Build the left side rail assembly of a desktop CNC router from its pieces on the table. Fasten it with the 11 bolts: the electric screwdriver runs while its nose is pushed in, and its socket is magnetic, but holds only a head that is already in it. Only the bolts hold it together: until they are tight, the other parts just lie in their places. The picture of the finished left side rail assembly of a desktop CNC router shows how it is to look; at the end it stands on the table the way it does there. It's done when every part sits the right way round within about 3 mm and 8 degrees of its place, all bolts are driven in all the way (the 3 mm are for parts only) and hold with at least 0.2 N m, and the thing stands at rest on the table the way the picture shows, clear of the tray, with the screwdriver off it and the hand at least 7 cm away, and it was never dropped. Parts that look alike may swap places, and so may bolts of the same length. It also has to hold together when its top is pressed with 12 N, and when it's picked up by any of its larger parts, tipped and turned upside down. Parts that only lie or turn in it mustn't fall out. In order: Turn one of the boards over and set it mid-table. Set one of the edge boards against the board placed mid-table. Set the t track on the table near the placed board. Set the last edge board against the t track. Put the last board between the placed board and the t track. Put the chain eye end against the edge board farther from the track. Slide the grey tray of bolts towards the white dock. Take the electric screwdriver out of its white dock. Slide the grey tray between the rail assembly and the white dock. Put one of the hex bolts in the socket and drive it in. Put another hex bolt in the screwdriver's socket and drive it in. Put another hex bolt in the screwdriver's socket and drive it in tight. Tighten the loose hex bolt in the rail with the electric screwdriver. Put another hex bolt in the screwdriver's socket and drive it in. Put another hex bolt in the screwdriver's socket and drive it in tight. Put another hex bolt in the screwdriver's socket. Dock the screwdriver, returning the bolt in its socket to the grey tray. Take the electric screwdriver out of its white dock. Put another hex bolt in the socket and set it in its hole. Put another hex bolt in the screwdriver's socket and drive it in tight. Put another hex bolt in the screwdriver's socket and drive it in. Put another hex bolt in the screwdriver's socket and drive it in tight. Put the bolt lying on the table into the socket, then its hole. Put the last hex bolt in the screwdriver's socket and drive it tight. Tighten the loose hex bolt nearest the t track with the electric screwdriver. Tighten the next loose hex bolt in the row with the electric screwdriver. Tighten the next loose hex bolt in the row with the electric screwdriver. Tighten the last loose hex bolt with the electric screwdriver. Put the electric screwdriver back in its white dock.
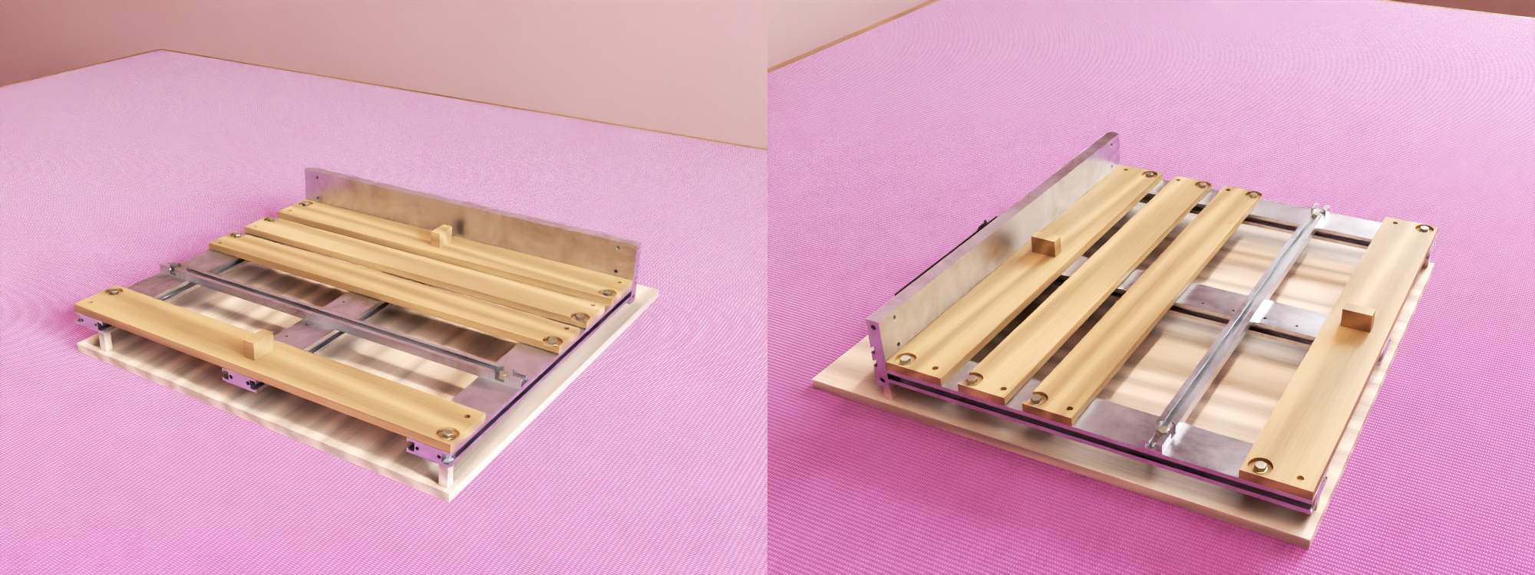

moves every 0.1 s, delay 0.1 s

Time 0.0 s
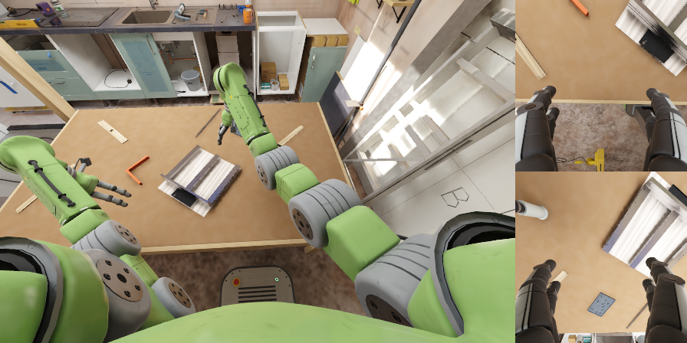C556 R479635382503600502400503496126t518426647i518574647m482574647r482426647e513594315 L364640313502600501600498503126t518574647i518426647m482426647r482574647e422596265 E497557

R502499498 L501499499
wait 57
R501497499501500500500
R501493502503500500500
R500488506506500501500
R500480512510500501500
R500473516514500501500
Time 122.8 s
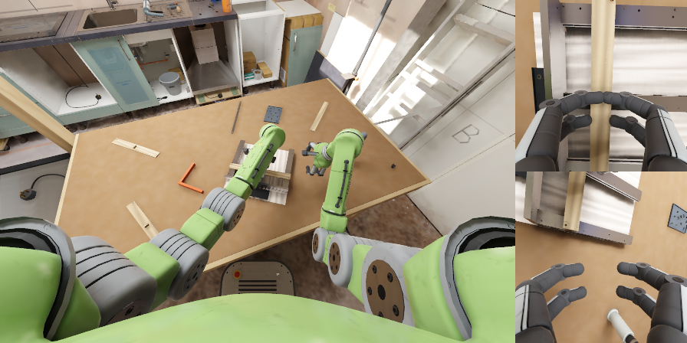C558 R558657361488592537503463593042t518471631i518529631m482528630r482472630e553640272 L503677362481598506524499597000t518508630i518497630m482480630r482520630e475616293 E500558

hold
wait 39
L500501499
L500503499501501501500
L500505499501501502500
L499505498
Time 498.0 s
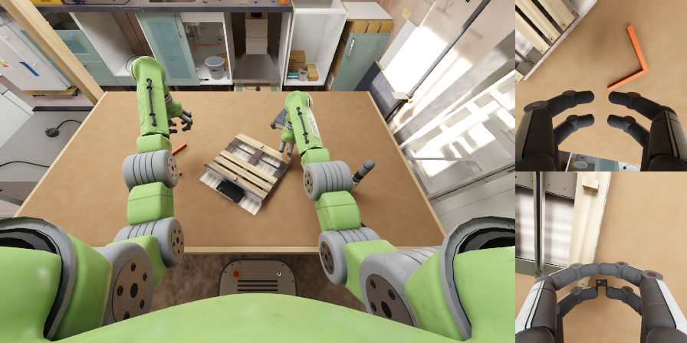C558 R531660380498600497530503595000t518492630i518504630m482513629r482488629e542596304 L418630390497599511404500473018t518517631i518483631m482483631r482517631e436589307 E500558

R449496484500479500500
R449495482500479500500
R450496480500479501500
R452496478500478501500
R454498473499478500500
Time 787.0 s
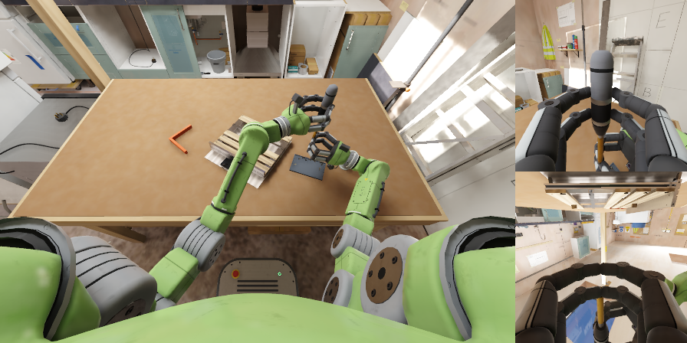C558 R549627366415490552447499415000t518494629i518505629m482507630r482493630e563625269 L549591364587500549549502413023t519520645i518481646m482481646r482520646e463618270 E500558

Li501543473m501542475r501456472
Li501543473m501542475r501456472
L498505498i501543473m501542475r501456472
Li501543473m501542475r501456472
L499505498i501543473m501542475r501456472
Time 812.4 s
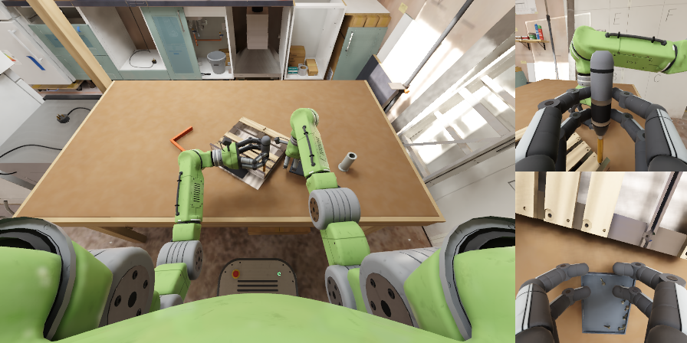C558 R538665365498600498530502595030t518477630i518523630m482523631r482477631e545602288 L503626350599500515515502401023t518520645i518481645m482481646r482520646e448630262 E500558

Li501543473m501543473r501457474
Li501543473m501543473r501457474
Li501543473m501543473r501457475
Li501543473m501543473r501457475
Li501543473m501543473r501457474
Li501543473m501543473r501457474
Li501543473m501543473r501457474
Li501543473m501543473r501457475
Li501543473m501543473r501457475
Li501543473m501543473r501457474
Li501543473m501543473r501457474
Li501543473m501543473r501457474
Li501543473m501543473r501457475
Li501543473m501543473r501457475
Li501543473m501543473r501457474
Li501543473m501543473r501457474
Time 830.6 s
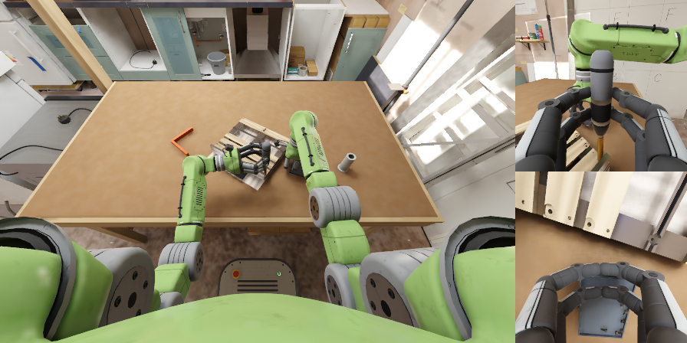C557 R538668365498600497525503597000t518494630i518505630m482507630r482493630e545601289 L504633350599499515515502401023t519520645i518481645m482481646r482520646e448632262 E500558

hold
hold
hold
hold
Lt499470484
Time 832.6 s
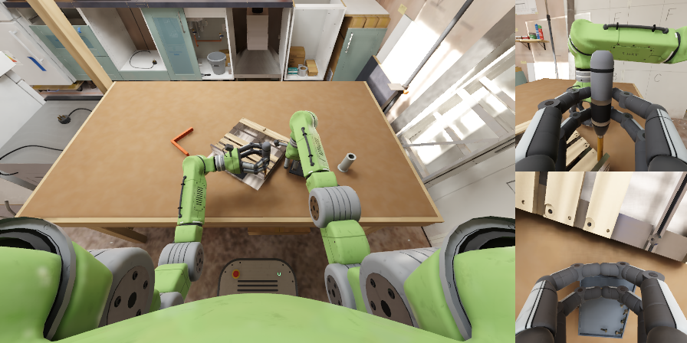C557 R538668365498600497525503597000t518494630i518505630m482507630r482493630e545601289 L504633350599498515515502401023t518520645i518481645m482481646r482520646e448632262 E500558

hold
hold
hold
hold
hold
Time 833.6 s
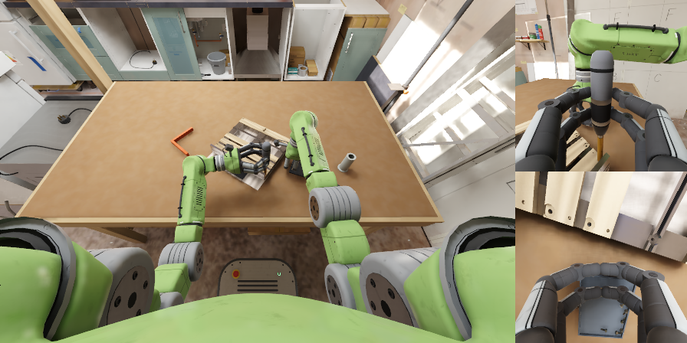C557 R538668365498600497525503597000t518494630i518505630m482507630r482493630e545601289 L504633350599498515515502401023t518520645i518481645m482481646r482520646e448632262 E500558

hold
hold
hold
hold
L500502498
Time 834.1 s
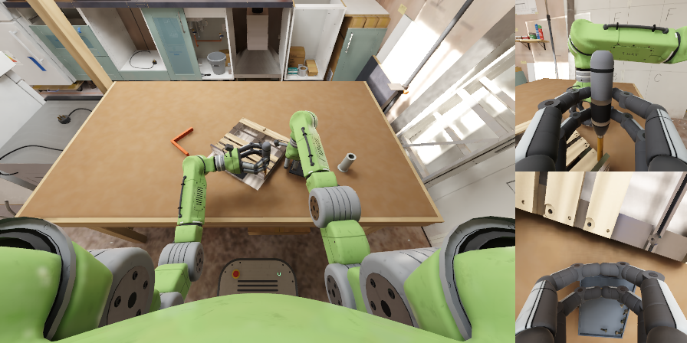C557 R538668365498600497525503597000t518494630i518505630m482507630r482493630e545601289 L504633350599498515515502401023t518520645i518481645m482481646r482520646e448632262 E500558

L500499498
L500498499
L500497499
L500497499
hold
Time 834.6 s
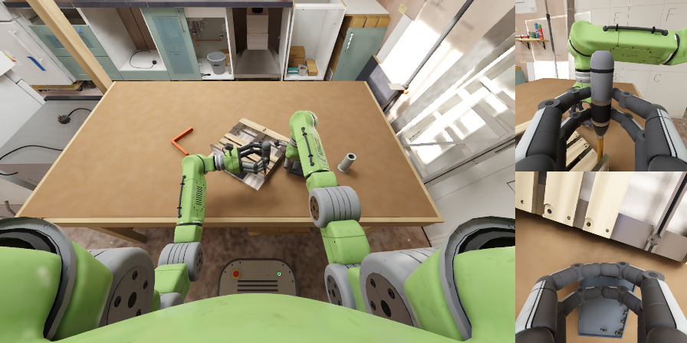C558 R538668365498600497525503597000t518494630i518505630m482507630r482493630e545601288 L504632349599499515515502401023t518520645i518481645m482481646r482520646e448631261 E500558

hold
hold
hold
hold
hold
hold
hold
hold
Lt501470484
hold
hold
hold
hold
Li500543473
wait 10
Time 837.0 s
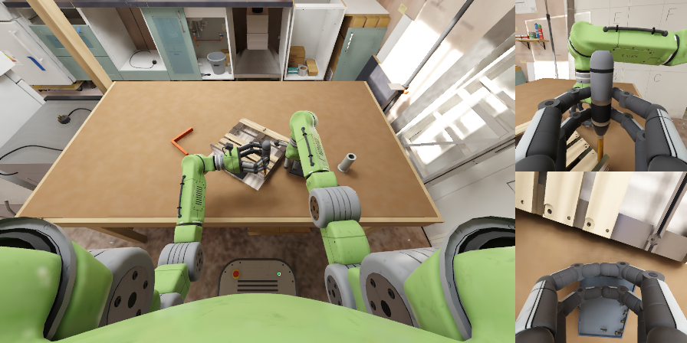C558 R538668365498600497525503597000t518494630i518505630m482507630r482493630e545601288 L504632349599499515515502401023t519520645i518481645m482481646r482520646e448631261 E500558

hold
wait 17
L499498499
hold
hold
Lt499470484
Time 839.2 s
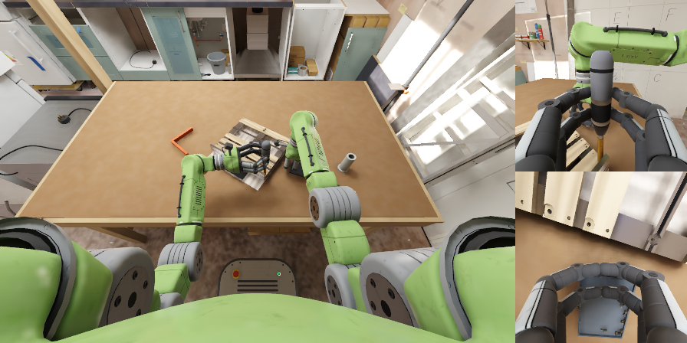C558 R538668365498600497525503597000t518494630i518505630m482507630r482493630e545601288 L504631350599499515515502401023t519520645i518481645m482481646r482520646e448631261 E500558

hold
hold
hold
hold
hold
Lm500543472
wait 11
Lt501470484
hold
hold
Li500543474
hold
hold
hold
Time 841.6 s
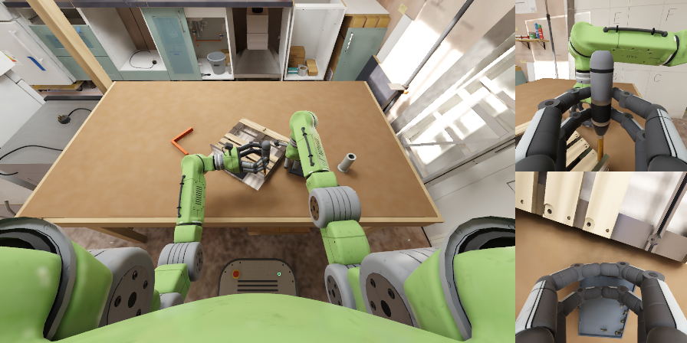C558 R538668365498600497525503597000t518494630i518505630m482507630r482493630e545601288 L504631350599499515515502401023t519520645i518481645m482481646r482520646e448631261 E500558

hold
hold
hold
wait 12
L500499498
L500500498
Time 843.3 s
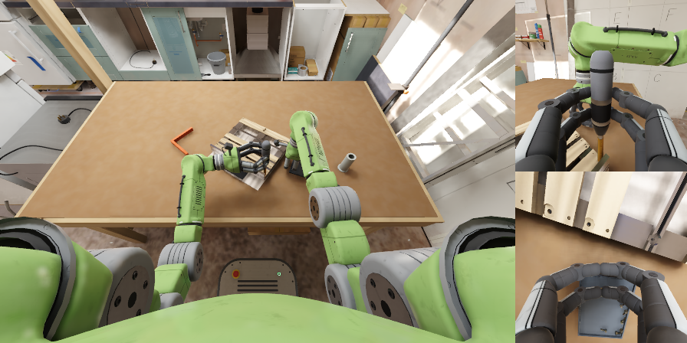C558 R538668365498600497525503597000t518494630i518505630m482507630r482493630e545601288 L504631350599499515515502401023t519520645i518481645m482481646r482520646e448631261 E500558

L500502498
L501503499
L501504499
L500505498
hold
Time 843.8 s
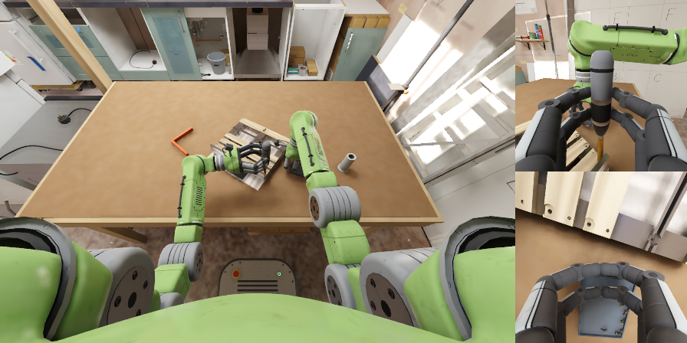C558 R538668365498600497525503597000t518494630i518505630m482507630r482493630e545601288 L504632350599499515515502401023t519520645i518481645m482481645r482520646e448631261 E500558

L500504499
hold
hold
hold
hold
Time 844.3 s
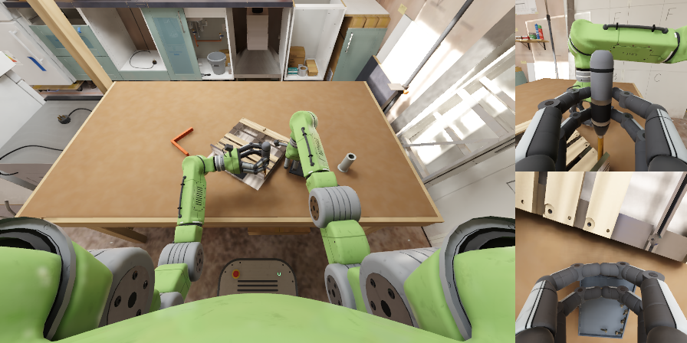C558 R538668365498600497525503597000t518494630i518505630m482507630r482493630e545601289 L504633350599499515515502401023t519520645i518481645m482481645r482520646e448632262 E500558

hold
hold
Lt499470485
hold
hold
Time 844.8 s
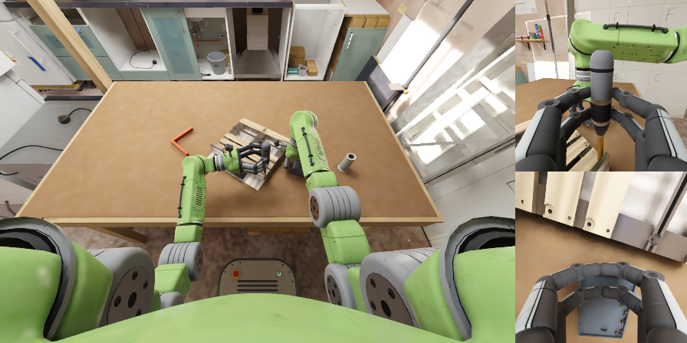C558 R538668365498600497525503597000t518494630i518505630m482507630r482493630e545601289 L504633350599499515515502401023t519520645i518481645m482481645r482520646e448632262 E500558

hold
hold
hold
hold
hold
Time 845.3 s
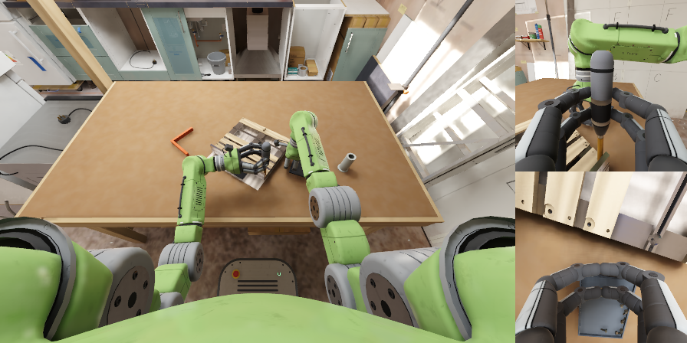C558 R538668365498600497525503597000t518494630i518505630m482507630r482493630e545601289 L504633350599499515515502401023t518520645i518481645m482481645r482520646e448632262 E500558

hold
hold
hold
hold
hold
hold
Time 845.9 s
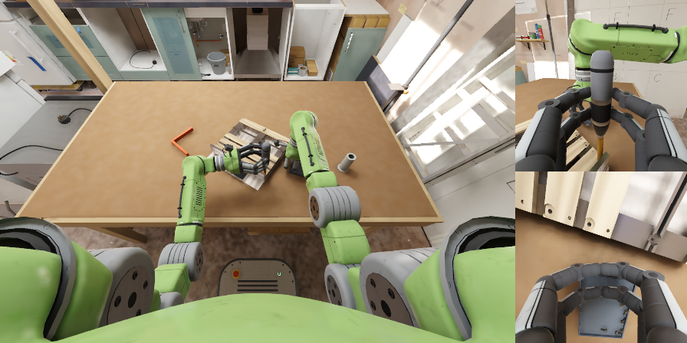C558 R538668365498600497525503597000t518494630i518505630m482507630r482493630e545601289 L504633350599499515515502401023t518520645i518481645m482481645r482520646e448632262 E500558

hold
hold
hold
hold
hold
hold
Lm500543473
Lt500470484
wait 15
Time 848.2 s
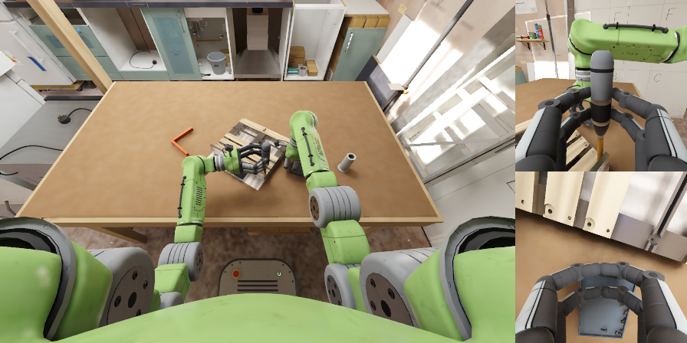C558 R538668365498600497525503597000t518494630i518505630m482507630r482493630e545601289 L504633350599499515515502401023t518520645i518481645m482481646r482520646e448632262 E500558

hold
hold
hold
hold
hold
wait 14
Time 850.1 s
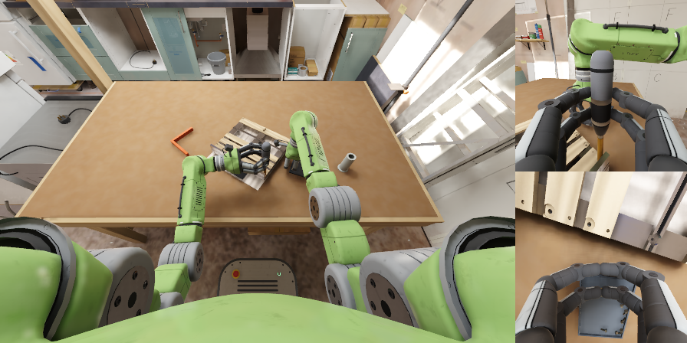C558 R538668365498600497525503597000t518494630i518505630m482507630r482493630e545601289 L504633350599499515515502401023t518520645i518481645m482481646r482520646e448632262 E500558

hold
R501496499501498501500 L500501499
R501492499503495502500 L499499499
R503488498506487506500 L499496498
R506484498509477509500 L500492498
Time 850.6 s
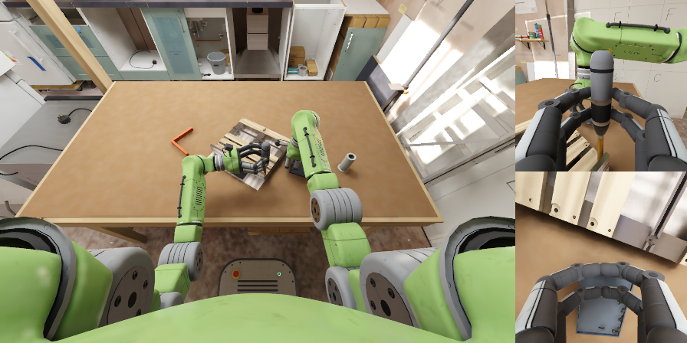C558 R538666365496600500519500598000t518494630i518505630m482507630r482493630e545601287 L504633350599499515515502401023t518520645i518481645m482481646r482520646e448631262 E500558

R508483497514468513500 L500487498
R509482497519462515500 L500484498
R509482497523460514500 L500485498
R509483498527461512500 L501485499
R508485499530462510500 L500485503500499500500
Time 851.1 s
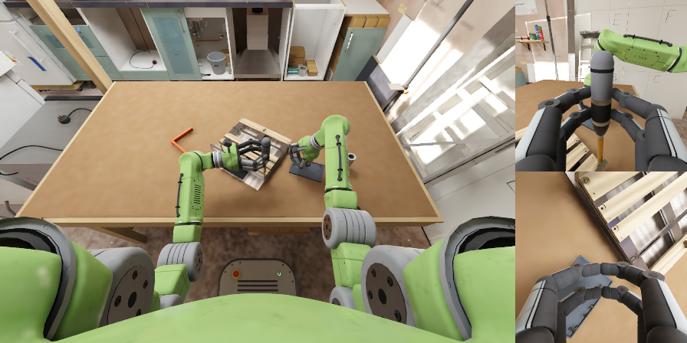C558 R541656366466592521460466585000t518494630i518505630m482507630r482493630e552606276 L504626349599499515515502401023t518520645i518481645m482481646r482520646e448631262 E500558

R507485499533464509500 L500485508
R508484499536466507500 L500485517500497500500
R508484498538469506500 L501486527500495500500
R508484498541472505500 L501486535500493500500
R508485498543475504500 L501485541500491500500
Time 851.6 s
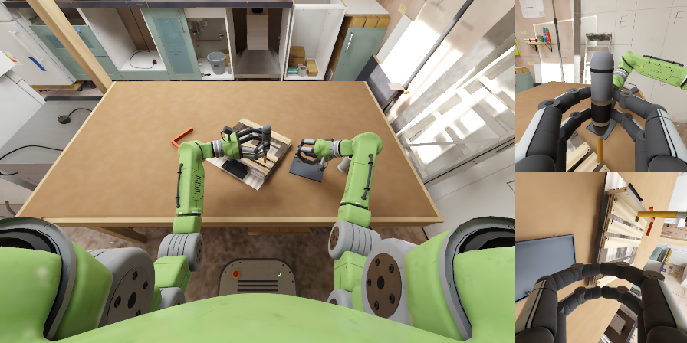C558 R544647366435564542434426510000t518494630i518505630m482507630r482493630e557614269 L504619359598499520520502402023t518520645i518481645m482481646r482520646e448628267 E500558

R507485499545479502500 L505484542500490500500
R507485498546482501500 L511483539500490500500
R507485498548486500500 L520479530500490500500
R506485499548490500500 L528474520500491501500
R506486499546494500500 L534470514501490501500
